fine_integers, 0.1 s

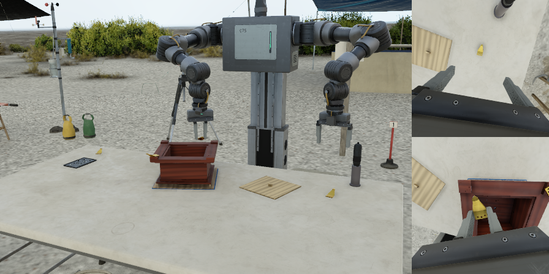R 530 -119 228, 0 0 -100, 56 -83 0, 28. L 461 440 238, 0 1 -100, 23 97 1, 110. Base. Camera 2134 657 698, -88 -41 -26, -42 91 -2
52966,-11873,22761,-30006,-9238,-6,2847,46061,43990,23816,-3614,-31199,-87,11000,0,0,0

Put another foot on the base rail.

54867,-7562,21644,-28252,-13695,3,0,46050,43983,23819,-3614,-31200,-77,11000,-2,-1,0
